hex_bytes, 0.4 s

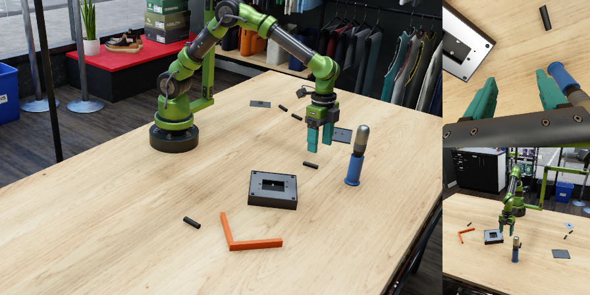R 314 592 1142, 7 100 -7, 71 0 70, 62. Camera 732, 2 48 88, 100 -5 0

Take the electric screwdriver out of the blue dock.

786B016F27717903A9566
